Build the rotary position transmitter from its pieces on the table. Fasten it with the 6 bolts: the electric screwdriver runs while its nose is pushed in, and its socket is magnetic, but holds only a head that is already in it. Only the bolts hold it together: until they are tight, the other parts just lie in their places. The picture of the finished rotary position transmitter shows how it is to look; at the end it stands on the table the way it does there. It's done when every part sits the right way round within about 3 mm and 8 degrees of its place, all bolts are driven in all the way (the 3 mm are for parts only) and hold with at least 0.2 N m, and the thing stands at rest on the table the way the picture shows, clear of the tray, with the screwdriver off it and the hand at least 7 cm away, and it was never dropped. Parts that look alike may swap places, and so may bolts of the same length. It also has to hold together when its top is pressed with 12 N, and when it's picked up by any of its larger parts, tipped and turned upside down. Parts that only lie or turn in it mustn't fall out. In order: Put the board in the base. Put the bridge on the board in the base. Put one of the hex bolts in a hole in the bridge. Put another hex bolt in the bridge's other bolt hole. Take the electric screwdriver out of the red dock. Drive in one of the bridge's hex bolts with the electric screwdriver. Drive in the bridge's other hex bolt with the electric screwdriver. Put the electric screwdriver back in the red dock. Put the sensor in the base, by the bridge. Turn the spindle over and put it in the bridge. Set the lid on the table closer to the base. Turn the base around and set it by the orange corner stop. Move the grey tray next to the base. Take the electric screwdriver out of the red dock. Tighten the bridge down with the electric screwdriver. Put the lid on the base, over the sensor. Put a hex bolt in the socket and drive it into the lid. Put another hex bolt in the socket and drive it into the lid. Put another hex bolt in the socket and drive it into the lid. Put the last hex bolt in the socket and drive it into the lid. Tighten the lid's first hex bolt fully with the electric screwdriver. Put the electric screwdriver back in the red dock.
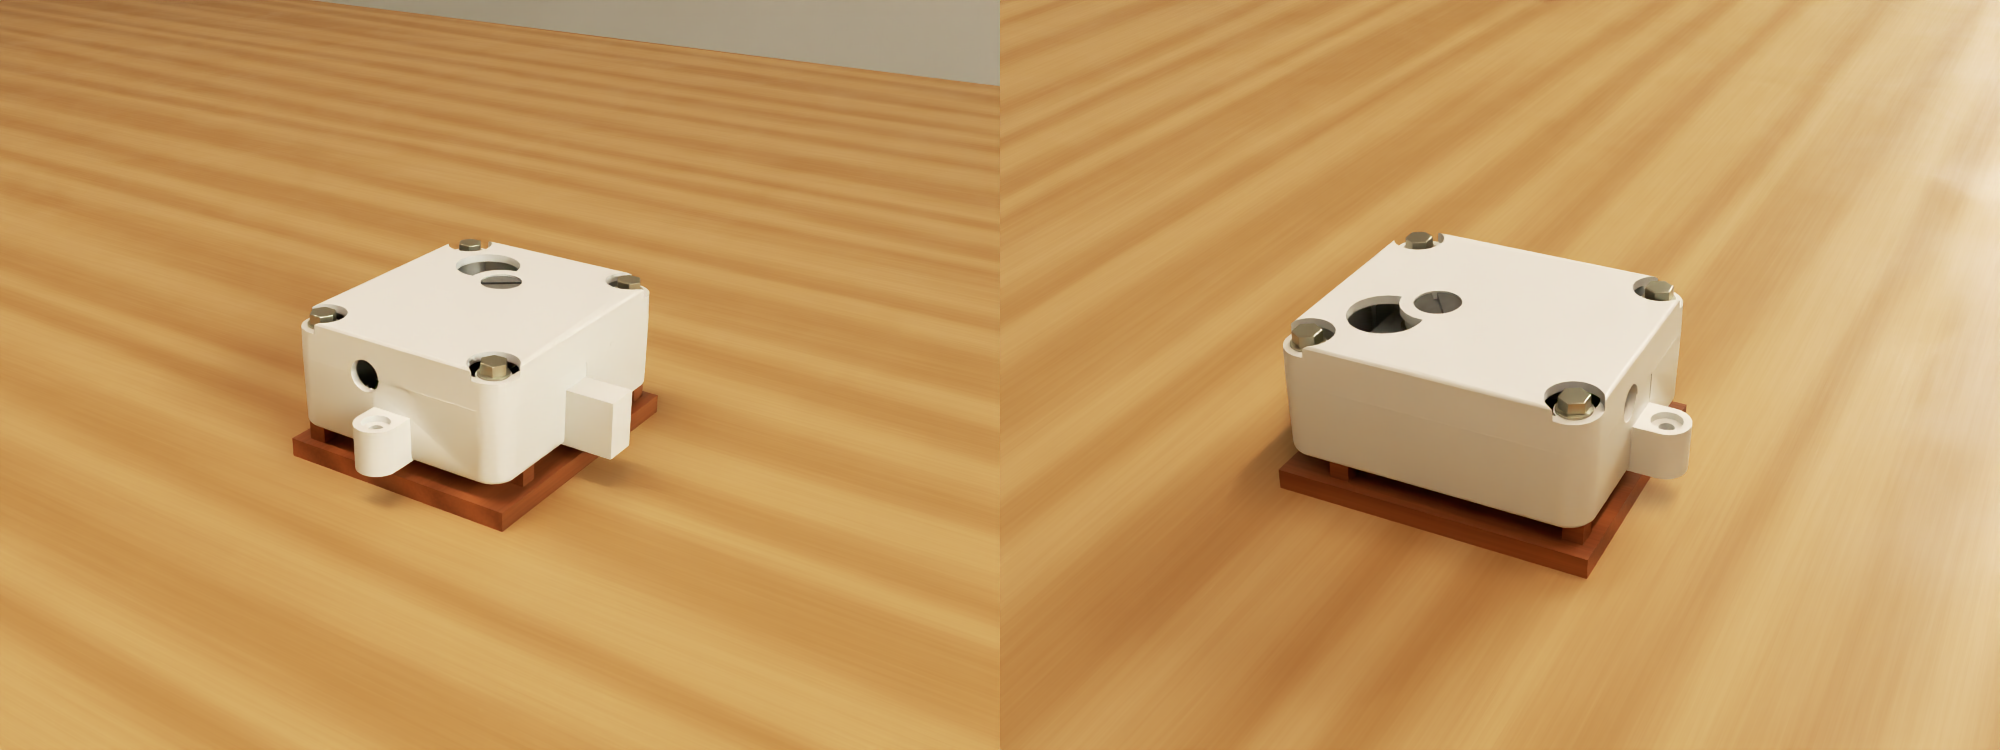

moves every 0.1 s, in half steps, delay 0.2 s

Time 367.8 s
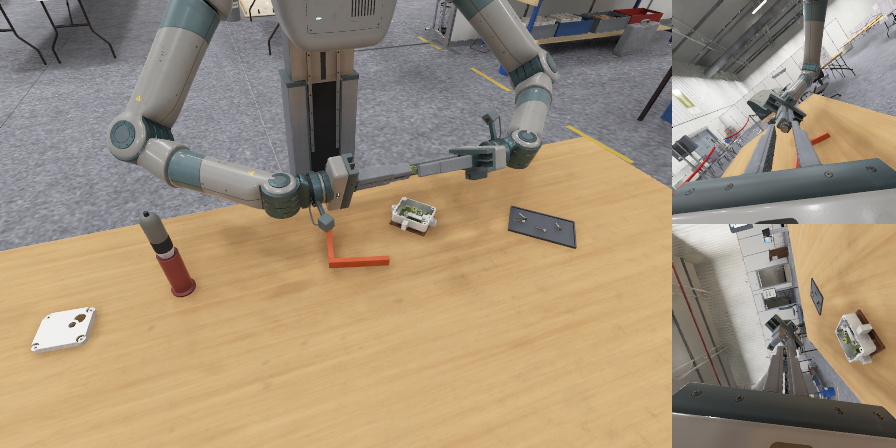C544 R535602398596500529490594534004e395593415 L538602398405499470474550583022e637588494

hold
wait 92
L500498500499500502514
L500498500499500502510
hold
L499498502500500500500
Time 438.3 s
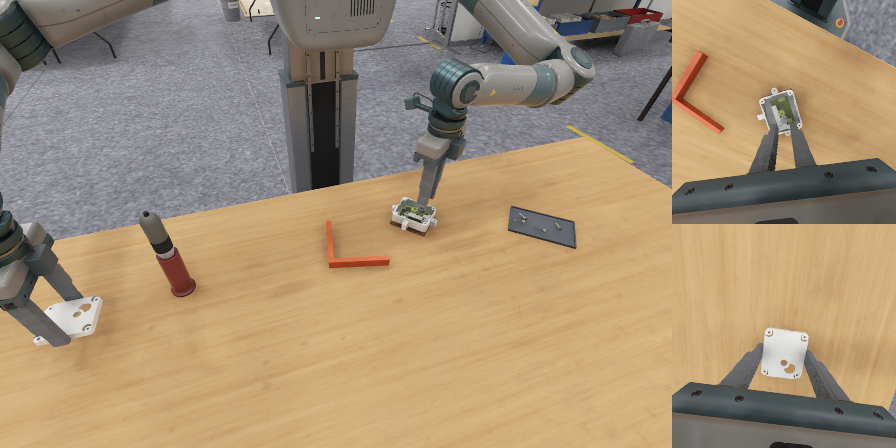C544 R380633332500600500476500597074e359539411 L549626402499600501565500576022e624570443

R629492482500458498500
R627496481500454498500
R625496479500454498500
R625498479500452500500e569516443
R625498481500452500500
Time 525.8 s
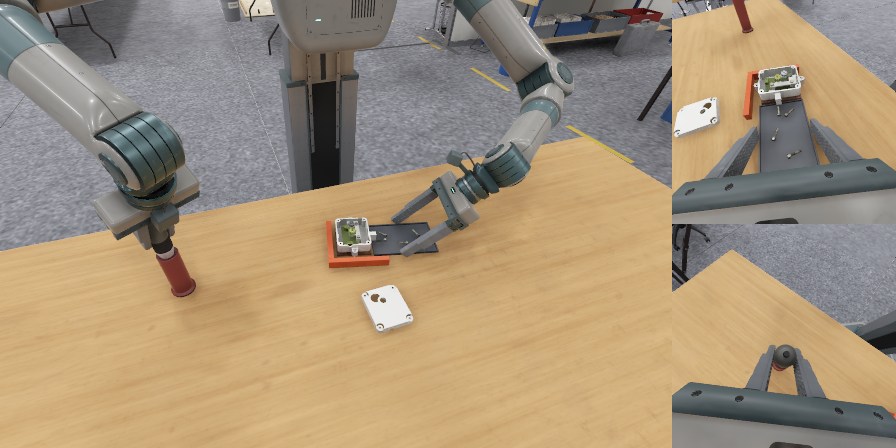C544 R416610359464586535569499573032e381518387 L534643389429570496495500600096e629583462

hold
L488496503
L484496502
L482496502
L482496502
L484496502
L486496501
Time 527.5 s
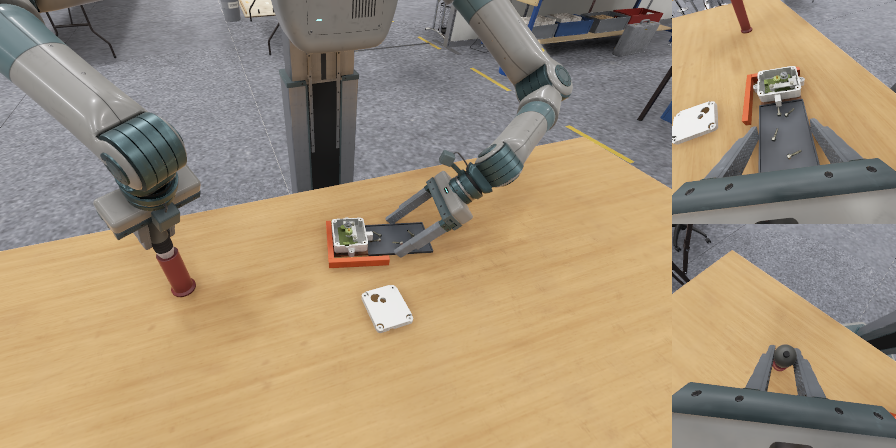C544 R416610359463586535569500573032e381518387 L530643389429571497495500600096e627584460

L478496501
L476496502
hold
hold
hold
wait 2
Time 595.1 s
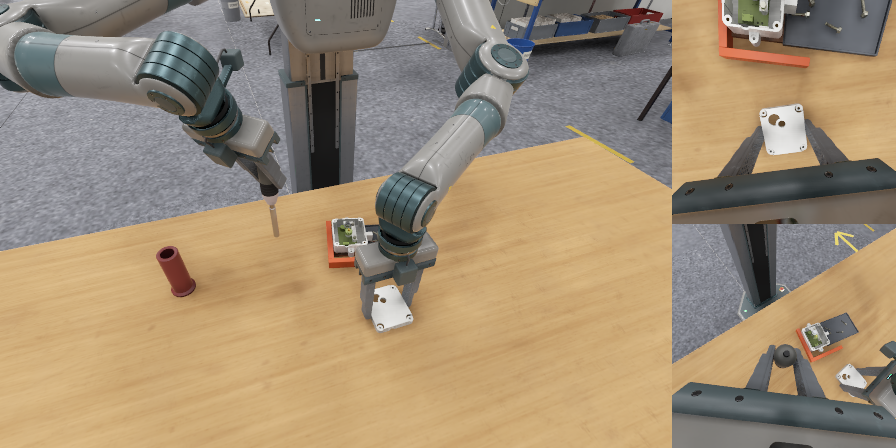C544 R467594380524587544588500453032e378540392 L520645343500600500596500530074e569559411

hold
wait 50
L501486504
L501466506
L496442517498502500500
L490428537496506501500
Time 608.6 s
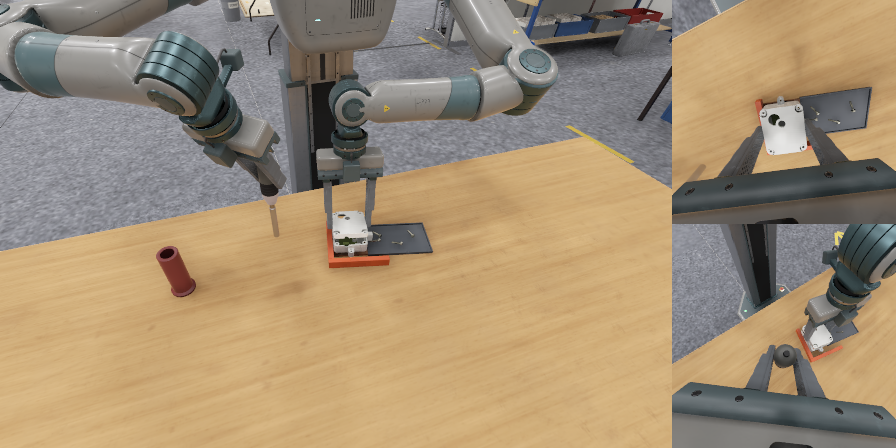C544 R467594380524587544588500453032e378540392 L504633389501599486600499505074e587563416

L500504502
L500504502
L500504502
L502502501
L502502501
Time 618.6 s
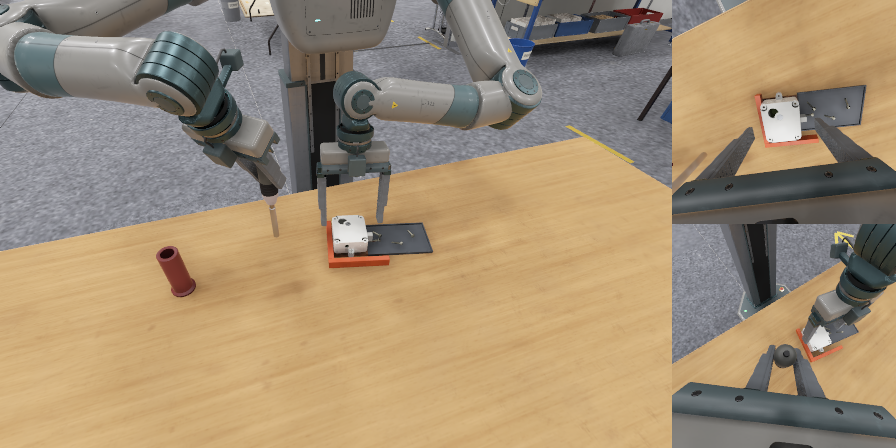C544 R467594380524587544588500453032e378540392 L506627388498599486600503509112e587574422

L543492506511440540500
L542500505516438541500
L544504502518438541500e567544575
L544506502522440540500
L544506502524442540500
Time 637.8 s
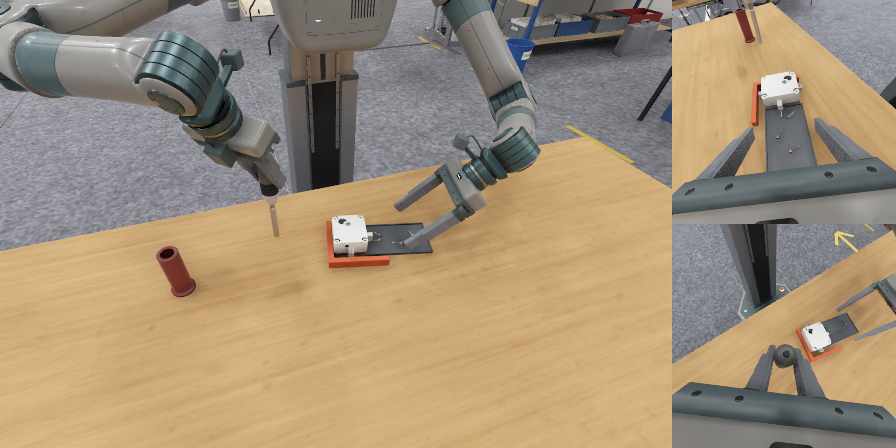C544 R467594380524587544588500453032e377540392 L534633389429570497498503600112e617598468

L496496499450558481460
L496498499450562479461
L496500499452564480500
L496500499454564480500
L496502499454564480500
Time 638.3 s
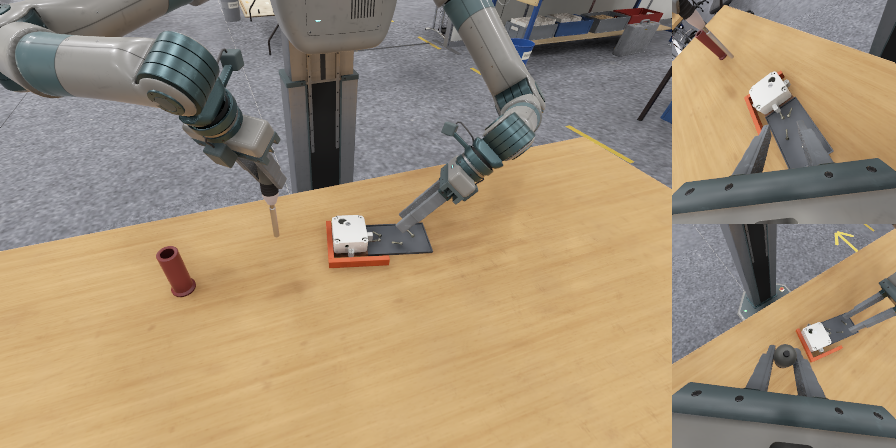C544 R467594380524587544588500453032e377540392 L533631388437578497535532588034e618594462

L496500501456566479500
L496502501459568481500
L498502500461570480500
L498502499462570480500
L498502499464570480500
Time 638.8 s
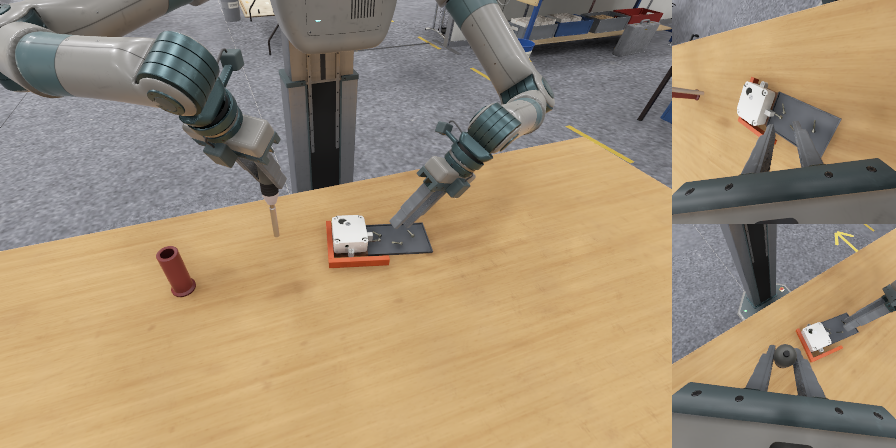C544 R467594380524587544588500453032e377540392 L532631387447585497571546553034e618590456

L498502500467572481500
L498502500469572481500
L496502501471574480500
L498502500471574482500
L498502500473576482500
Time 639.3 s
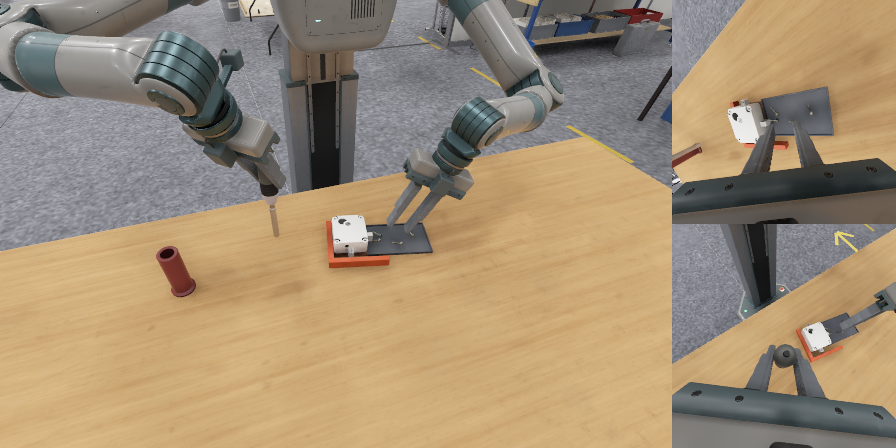C544 R467594380524587544588500453032e377540392 L531633387460592499591540491034e617584448

L500502500475576481500e490462459
L498502499477576481500
L498504499481576480500
L498504500483576481500
L498502500485578481500
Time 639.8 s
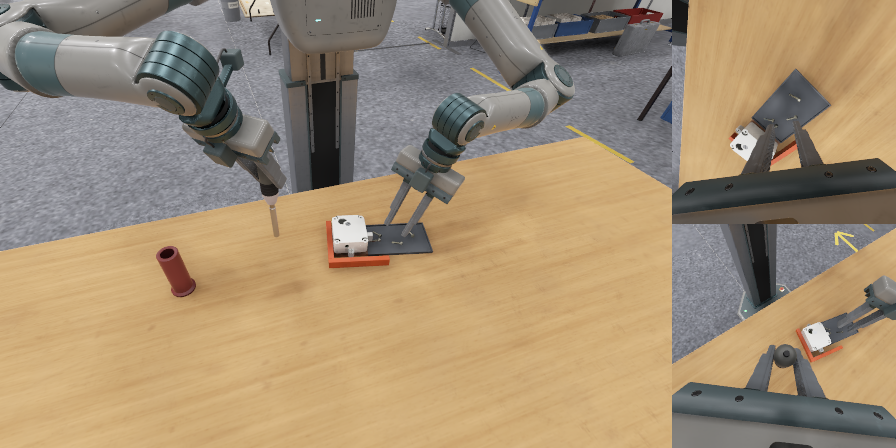C544 R467594380524587544588500453032e377540392 L531633386472596499575521437034e615577440

L498502500486578483500
L499502502488578482500
L500504502490578482500
L500504502494580481500
L500506500495580481500
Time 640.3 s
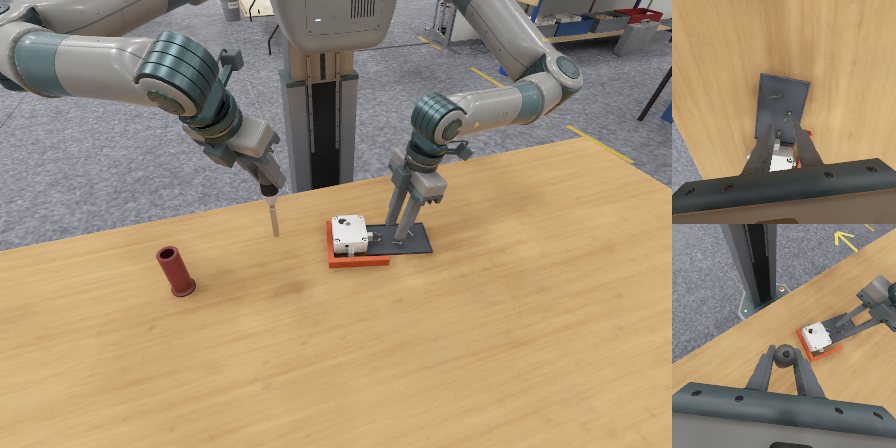C544 R467594380524587544588500453032e377540392 L530635386485599500530504405034e611571432

L498510500496570484500
L499518502499554488500
L500516502498534492500
hold
L502502501500506498500
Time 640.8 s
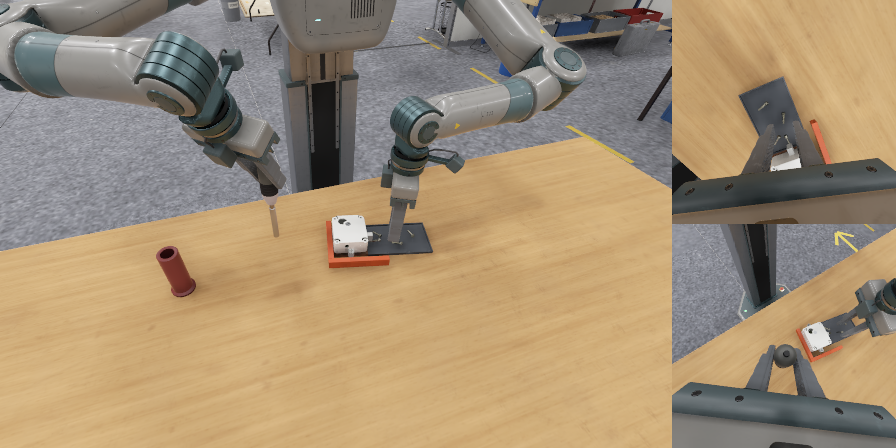C544 R467594380524587544588500453032e377540392 L530637386498600501477500403034e606565425

hold
hold
hold
hold
hold
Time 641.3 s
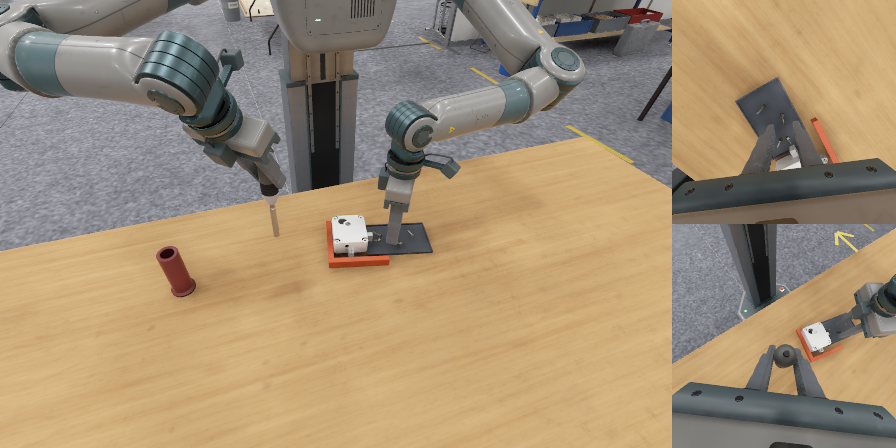C544 R467594380524587544588500453032e377540392 L530638386500600501470501405034e605565424

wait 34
L502500501500500500480
L502502501
L502506501499502502500
L502508501
L504510501498504500500
L505510503500504500500
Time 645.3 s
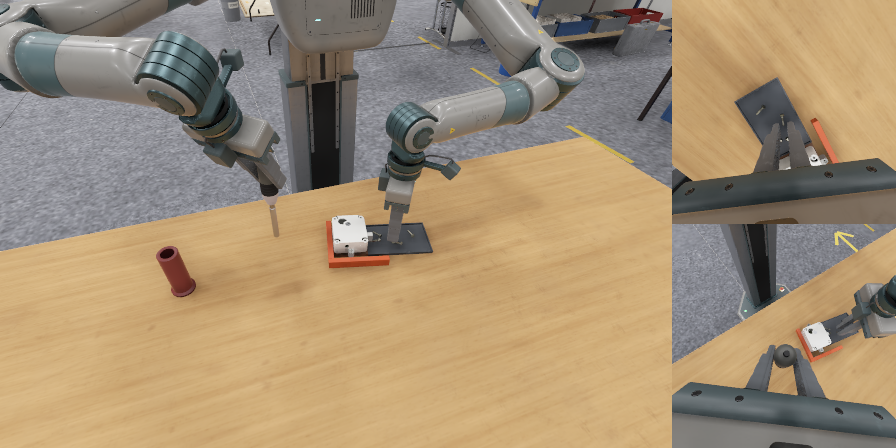C544 R467594380524587544588500453032e377540392 L530639386500600501469500405014e605565425

L503510503500504500500
L503510503
L503510503498502500500
L503510503
L501510504
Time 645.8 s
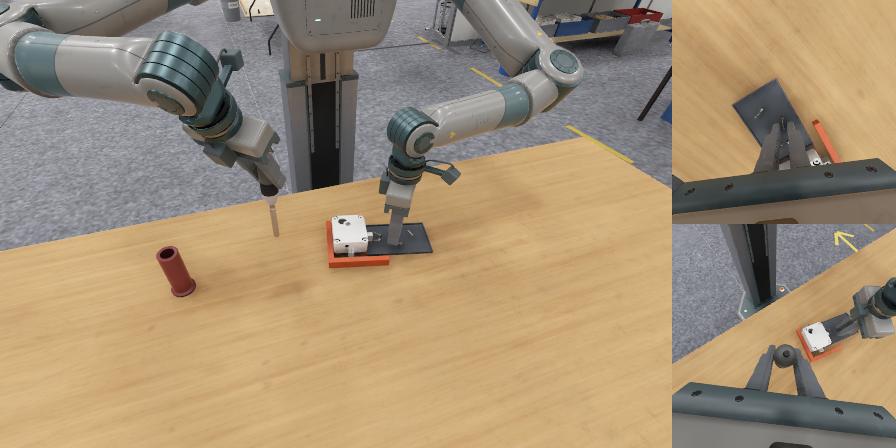C544 R467594380524587544588500453032e377540392 L530642386500600500467500406014e605566425

L501508504
L500506502
L500504502
L500504500
L500504502
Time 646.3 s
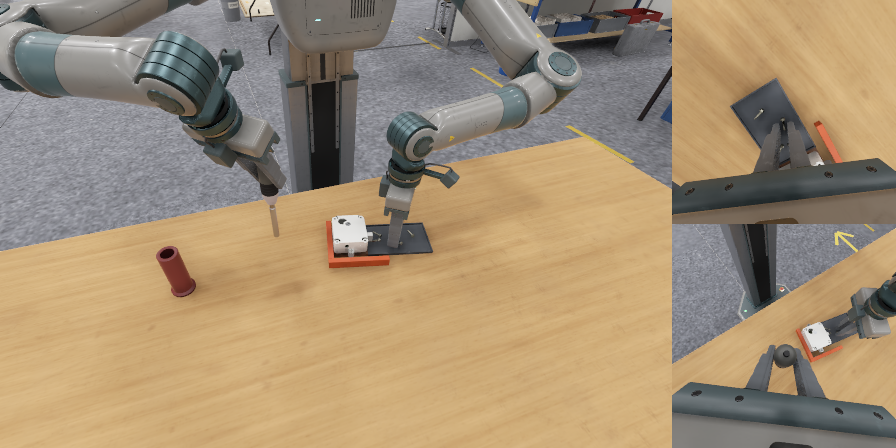C544 R467594380524587544588500453032e377540392 L530644386500600500467500406014e605567426

L502504501
L502504501
L502504501
L500498502
hold
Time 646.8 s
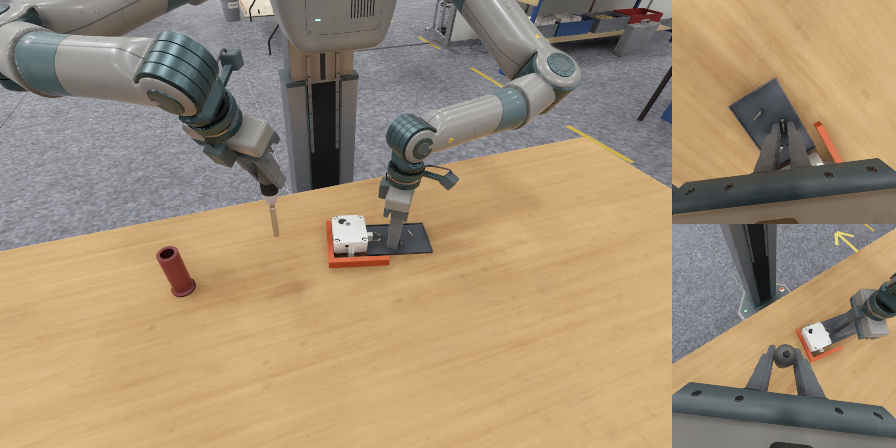C544 R467594380524587544588500453032e377540392 L530645386499600500467499406014e605568426

hold
hold
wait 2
L502498501500500500486
hold
hold
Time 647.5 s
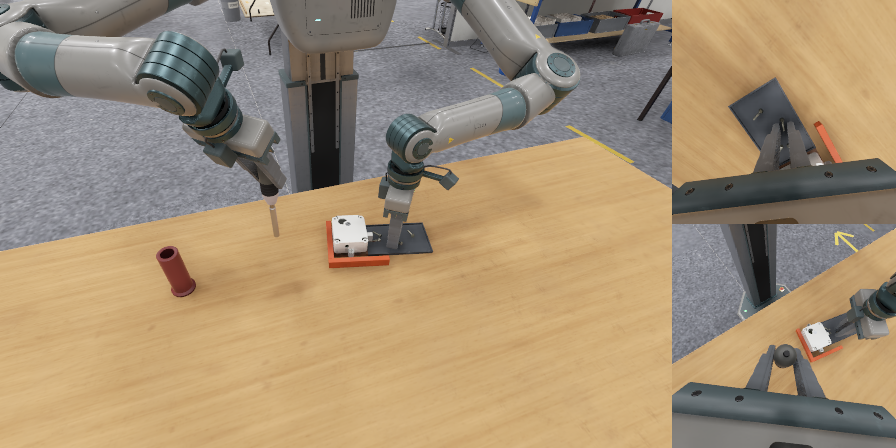C544 R467594380524587544588500453032e377540392 L530645386500600500467500406014e605568426

hold
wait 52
L500492502
L500474502
L502456500497506503500
L501440496487516507500
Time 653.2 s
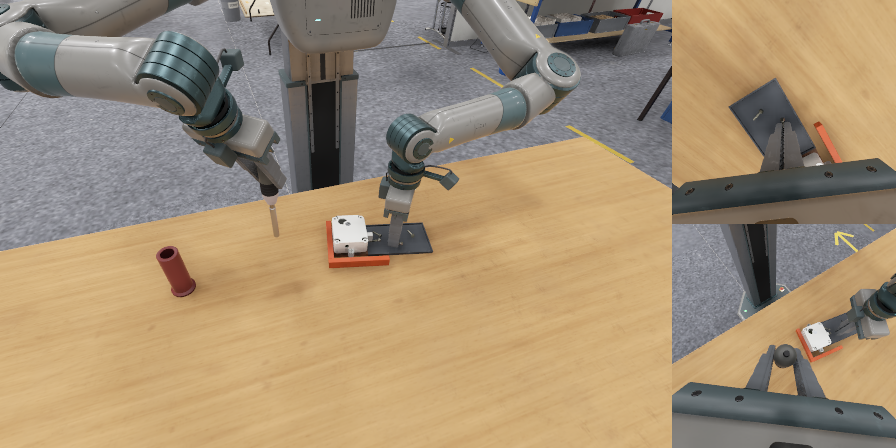C544 R467594380524587544588500453032e377540392 L530644386500600500467500406003e605567426

L500440492478530509500
L498450490466544512500
L497462488458552512500
L495470487451556511500
R502490501 L494474485449556510500
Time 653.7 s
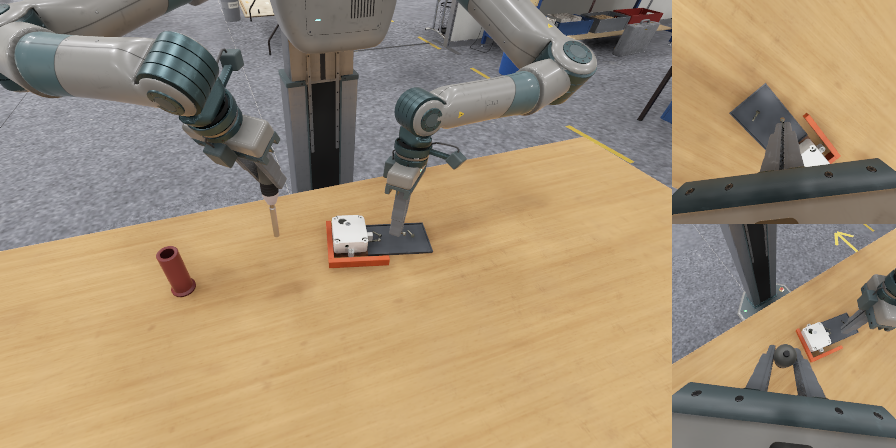C544 R467594380524587544588500453032e377540392 L530633384493599486450485415003e611563427

R506474501 L496476484448556506500
R518456500 L496478484445554503500
R538440497 L496478484444552497500
R565434495 L496478484441548495500
R590434491 L496478484439546492500
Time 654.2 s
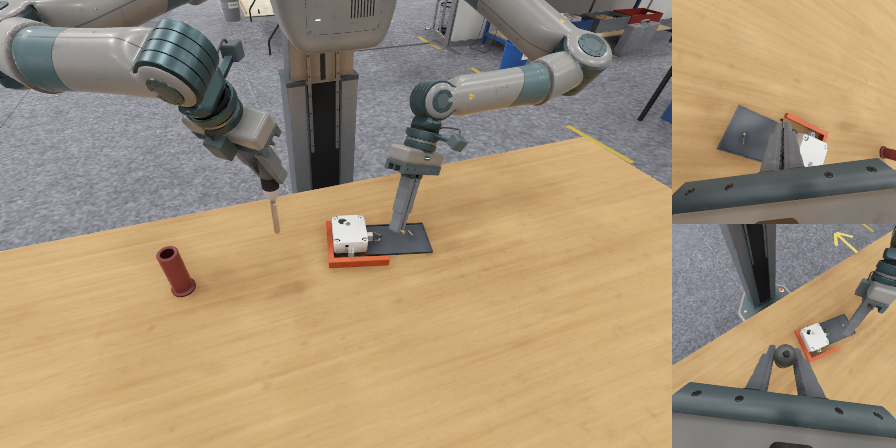C544 R469590379524587544588500453032e378539392 L529629380477587457424456452003e623562436

R610440489 L496480484438544490500
R619448491 L496480482437542486500
R619454493 L496480484435538484500
R619460493 L494478483434534481500
R619460491 L494480485431530479500
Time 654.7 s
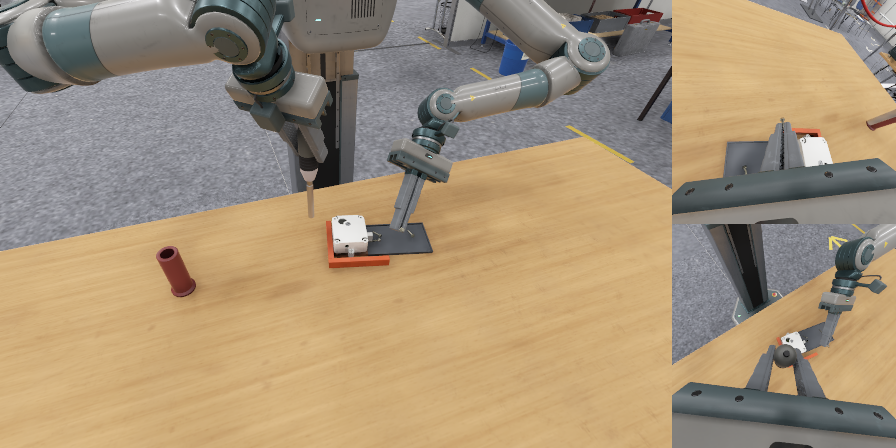C544 R486579377523587544588500453032e394536381 L528625376466567435413452496003e631566447

R619462491 L494478483431526477500
R615466490 L495480481431522477500
R608474489 L495480479432520475500
R598486489 L495484479437516478500
R584504489 L493496479450510481500e476548528
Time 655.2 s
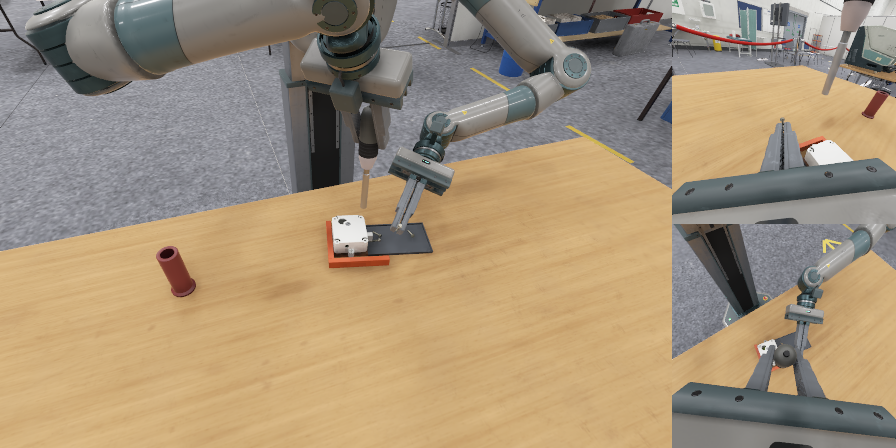C544 R514571374523587544589500453032e417533371 L527621371457533416410477538003e633576458

R566520491 L492506483466506487500
R540536495 L493506489
R520544499 L497502495493500497500
R507540503
R501530504
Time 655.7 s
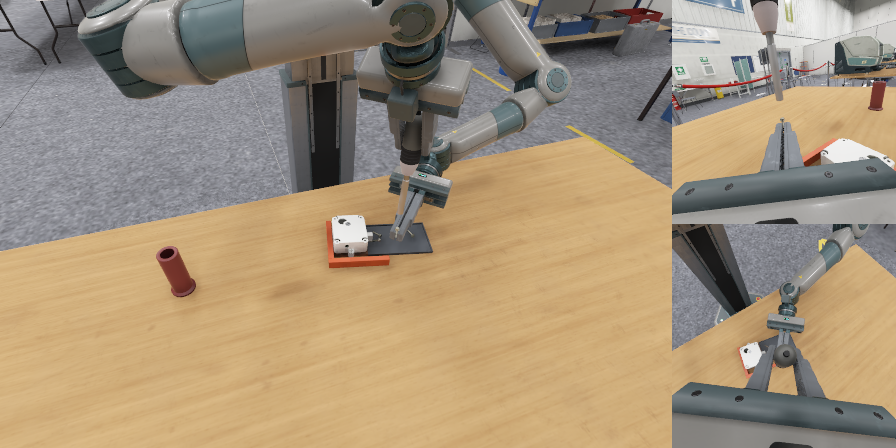C544 R529574372523587544588500453032e434533369 L526621367454514413412500547003e629585464

R499516502
hold
hold
hold
hold
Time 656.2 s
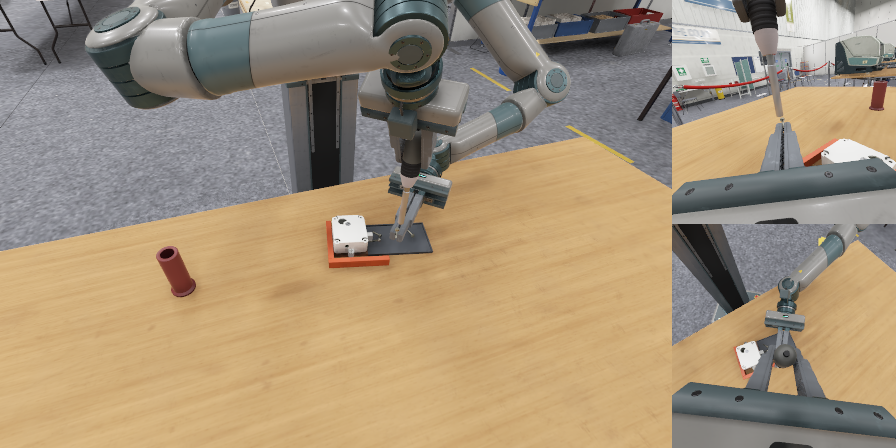C544 R529579372524587544588500453032e434536369 L526621367454514412411500546003e628586464

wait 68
R495498497
R492500492
R489504490
R490508494
R493508497
R498508500
R499506502
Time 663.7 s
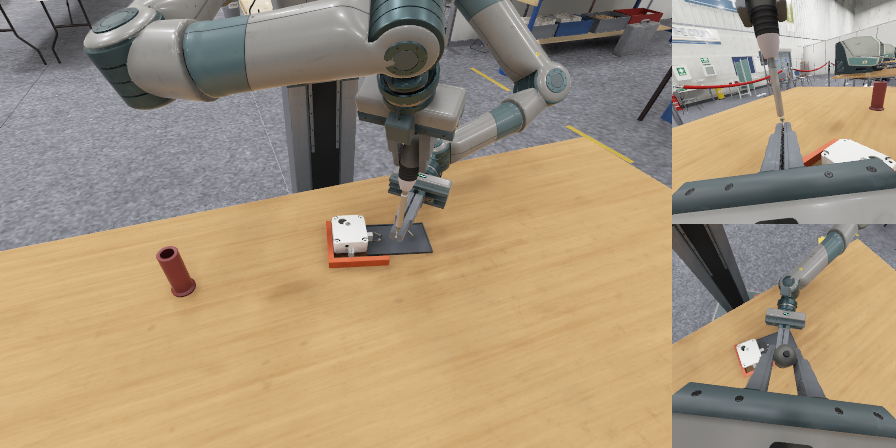C544 R528580371524587544588500453032e433537369 L526621367454514412411500546003e628586464

R499506502
R499506502
R499508502
R499508502
R499510502
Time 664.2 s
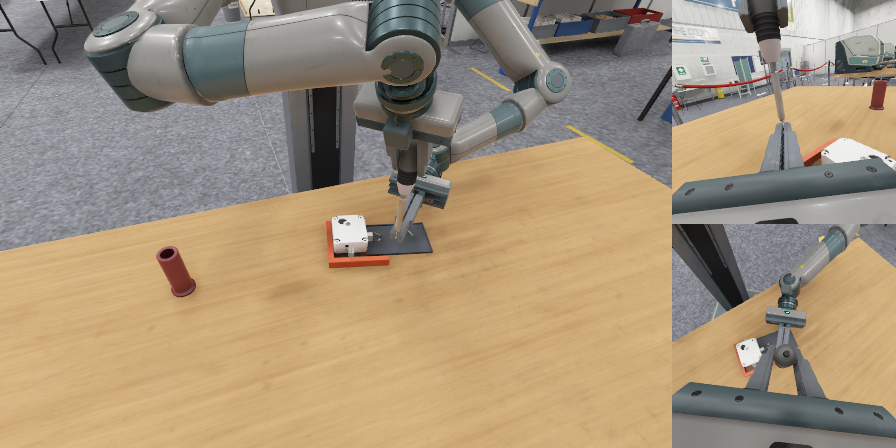C544 R528582371524587544588500453032e433538369 L526621367454514412411500546003e628586464

R499510502
R499510502
R499508504500500500500
hold
hold
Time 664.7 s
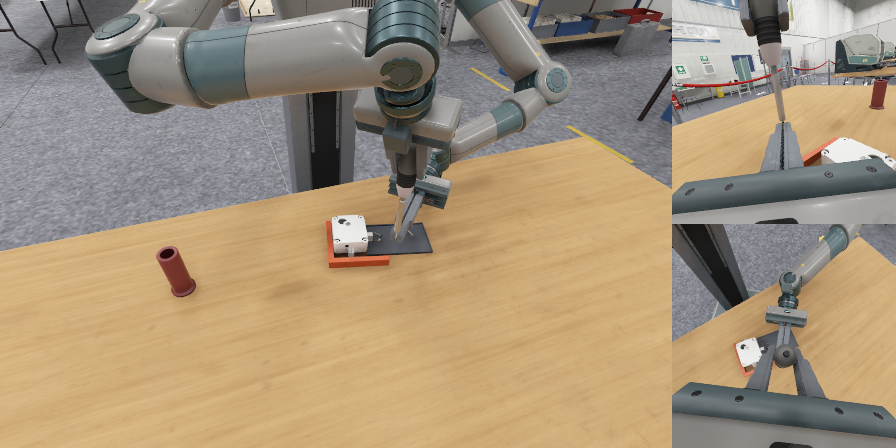C544 R528583370524587544588500453032e433538369 L526621367454515412411500546002e628585464

hold
hold
hold
hold
hold
hold
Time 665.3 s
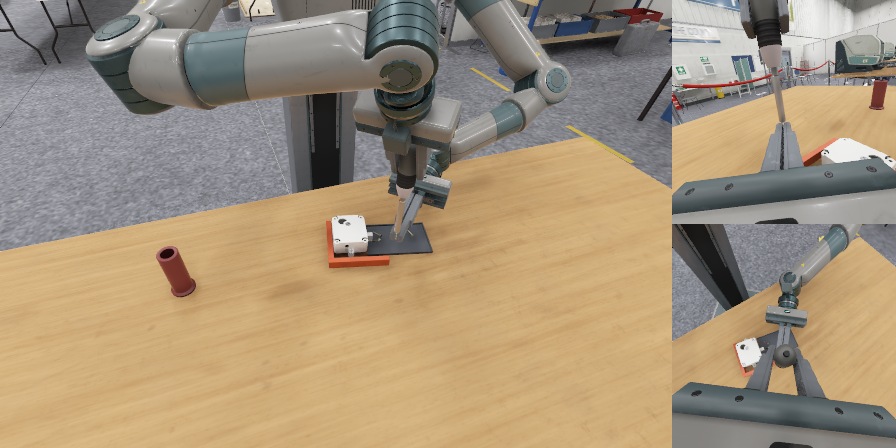C544 R528584371524586544588500453032e433539370 L526621367454514412411500546002e628585464

hold
hold
hold
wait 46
R500500502 L499496502498500500522
R500494502
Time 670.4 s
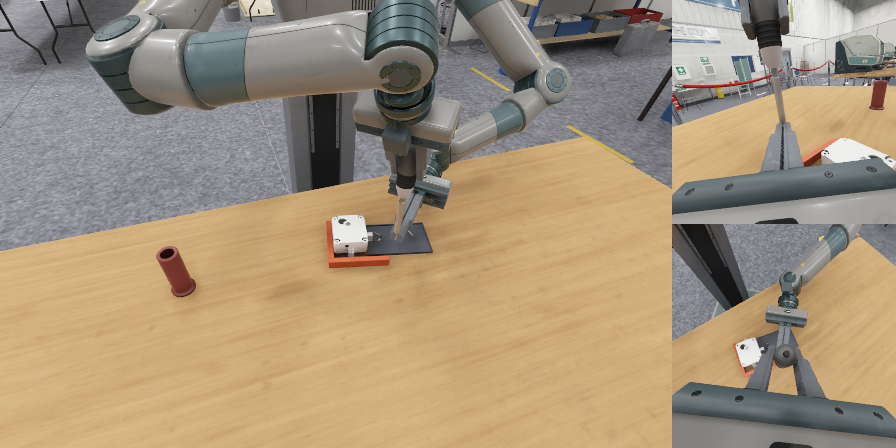C544 R528584371524586544588500453032e433539370 L526621367454514412411500546002e628585464

R502486501
hold
L502498508
L511494522
L519492539503500503540
